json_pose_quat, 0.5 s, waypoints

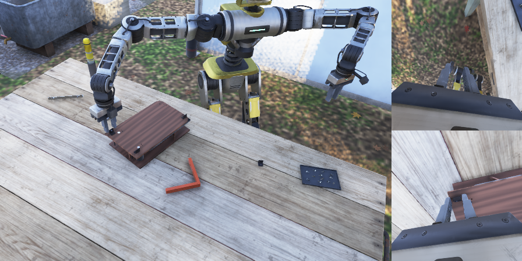R 264 -673 104, 1 0 -100, -52 85 -1, 26. L 401 259 182, 1 0 -100, 18 -98 0, 30. Base. Camera 1151 -653 921, -67 26 -70, 31 95 6
{"right": {"position": [0.264, -0.673, 0.104], "rotation": [0.003, -0.272, 0.962, -0.002], "gripper": 0.026}, "left": {"position": [0.401, 0.259, 0.182], "rotation": [0.000, -0.996, -0.088, -0.003], "gripper": 0.030}, "base": [0.000, 0.000, 0.000]}

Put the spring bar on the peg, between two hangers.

{"right": {"position": [0.263, -0.674, 0.136], "rotation": [0.002, -0.272, 0.962, -0.002]}, "left": {"position": [0.401, 0.259, 0.181]}}
